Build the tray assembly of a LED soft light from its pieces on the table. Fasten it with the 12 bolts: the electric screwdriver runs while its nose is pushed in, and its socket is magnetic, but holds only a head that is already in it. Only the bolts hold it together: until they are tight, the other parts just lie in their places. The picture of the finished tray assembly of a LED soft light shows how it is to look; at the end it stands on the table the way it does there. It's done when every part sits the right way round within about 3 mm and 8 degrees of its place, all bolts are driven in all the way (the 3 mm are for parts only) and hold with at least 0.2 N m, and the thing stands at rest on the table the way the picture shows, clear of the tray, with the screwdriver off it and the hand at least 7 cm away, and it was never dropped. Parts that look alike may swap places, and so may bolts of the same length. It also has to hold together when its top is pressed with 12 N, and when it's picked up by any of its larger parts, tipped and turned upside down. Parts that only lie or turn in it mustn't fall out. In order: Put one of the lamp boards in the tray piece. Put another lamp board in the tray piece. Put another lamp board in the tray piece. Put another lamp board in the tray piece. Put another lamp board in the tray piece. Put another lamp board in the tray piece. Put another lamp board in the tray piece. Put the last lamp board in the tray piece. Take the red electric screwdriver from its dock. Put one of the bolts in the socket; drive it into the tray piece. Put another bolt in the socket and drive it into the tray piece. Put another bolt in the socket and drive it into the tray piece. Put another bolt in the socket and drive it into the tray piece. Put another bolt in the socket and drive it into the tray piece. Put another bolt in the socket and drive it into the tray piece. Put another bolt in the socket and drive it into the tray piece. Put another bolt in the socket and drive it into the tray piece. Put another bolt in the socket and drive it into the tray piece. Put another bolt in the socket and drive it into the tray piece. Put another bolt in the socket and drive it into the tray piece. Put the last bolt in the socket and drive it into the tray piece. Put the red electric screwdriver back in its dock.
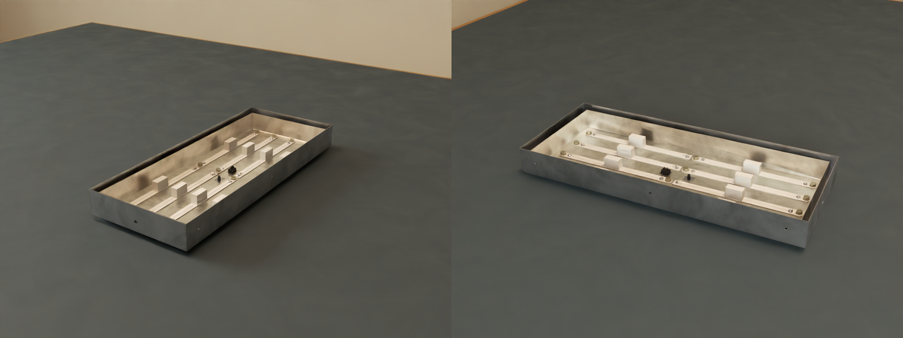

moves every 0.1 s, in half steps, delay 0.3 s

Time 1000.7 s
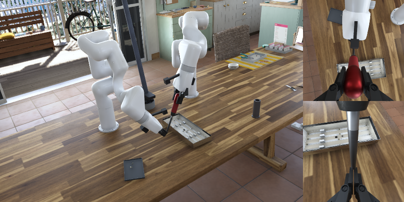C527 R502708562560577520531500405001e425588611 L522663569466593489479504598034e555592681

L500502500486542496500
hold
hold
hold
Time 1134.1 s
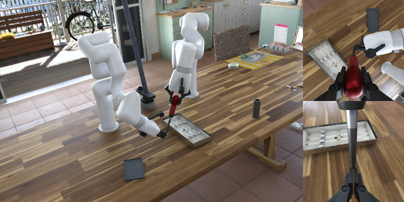C527 R500710561567571522531500405001e426588607 L519665567471595489404471503034e555593679

R485486493500502504500 L500498500499500502500
R476478490498502511500
R463470485499504521519 L503498499
R453466481504508533500 L503490499
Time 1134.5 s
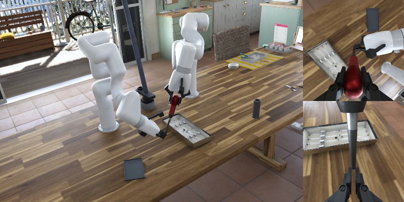C527 R500710561567571522531500405008e426588607 L518665567470595489405470503034e555593679

R448460474504512544500 L502486508498504499500
R448460471502514555500 L500486523498512496500
R445458471494516557500 L492486540496520491500
R441458478486516555500 L487488557496524484500
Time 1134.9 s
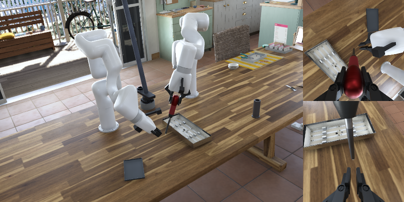C527 R492703558557580520527505404017e421587616 L519664567470595488405470503034e555593679

R441458481482512550500 L476492574497526482500
R450468486484508539500 L471494583500524481500
R460476490485506528500 L472498586501526479500
R474484493490504520500 L472500586502534478500
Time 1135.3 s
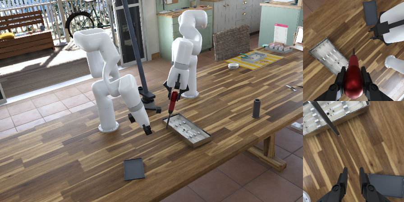C527 R479693552519598509511507401027e417587628 L517662578477597490404479519034e553589690

R487492495497504512500 L471502587502546480500
L476502586501558482500
R500500500499500502500 L484508577502566485500
L493520561504566489500
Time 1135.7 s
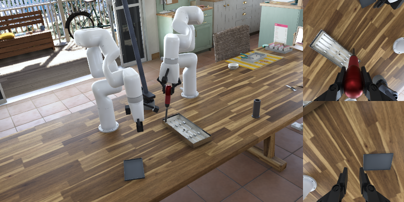C527 R471688550501600500506500400027e416588632 L510662597490599494409493541034e550587703

L500530542504556493500
L500538523504540498500
L501540510503522499500
L503538502
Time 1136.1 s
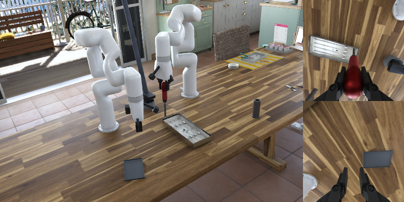C527 R471688549500600500505500400027e417588632 L508664611498600498434500575034e550587710

L501528498500502500500
L500522500
L500510500
L500502500
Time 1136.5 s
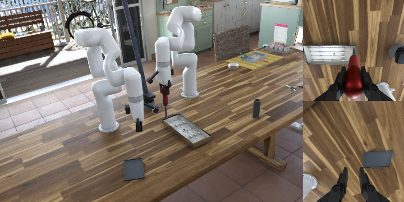C527 R471688549500600500505500400027e417588632 L508674614499600500450500587034e550587709

hold
hold
hold
hold
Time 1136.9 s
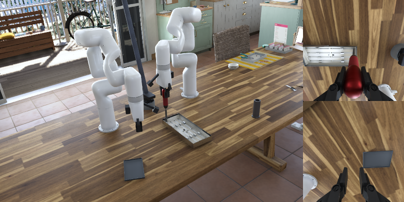C527 R471688549500600500505500400027e417588632 L508676614499600500451500587034e550587709

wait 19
L502498501
hold
L501500503
hold
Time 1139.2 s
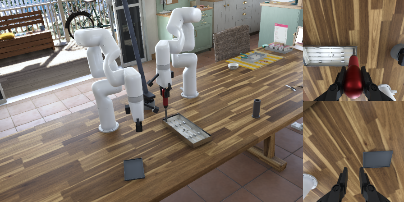C527 R471688549500600500505500400027e417588632 L508676614499600500450500587034e550587709

L499502502
L498502499
L500504500
L500504500
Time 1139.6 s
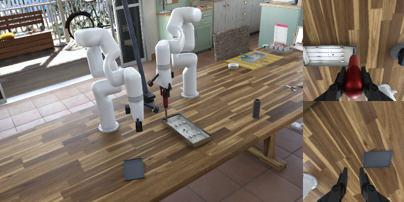C527 R471688549500600500505500400027e417588632 L508676614499600500450500587034e550587709

L500504500
hold
L500504500
L500506500
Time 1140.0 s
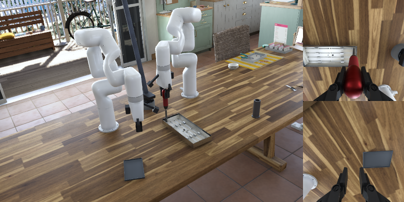C527 R471688549500600500505500400027e417588632 L508677614499600500450500587034e550587709

hold
hold
hold
hold
hold
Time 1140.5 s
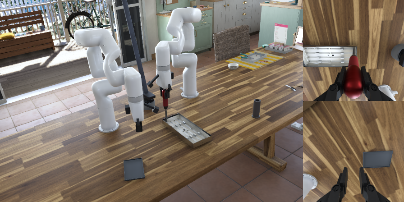C527 R471688549500600500505500400027e417588632 L508677614499600500450500587034e550587709

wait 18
L501502503
L501498503
L502498501
L503496499
L503498499
L503502499
L501504498
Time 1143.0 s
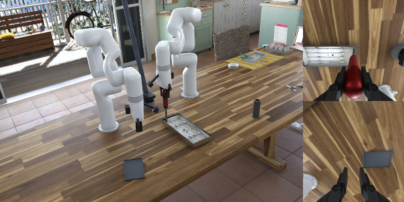C527 R471688549500600500505500400027e417588632 L508677614499600500451500587034e550587709

L501506498
hold
hold
L500500500
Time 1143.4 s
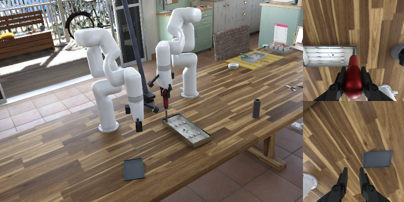C527 R471688549500600500505500400027e417588632 L508678614499600500450500587034e550587709

hold
hold
hold
hold
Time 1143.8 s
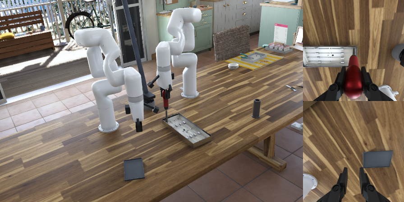C527 R471688549500600500505500400027e417588632 L508679614499600500450500587034e550587709

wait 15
L500500500
L500502500
hold
L498502499
L500502500
L503502502
L504502505
L504502505
L501502505
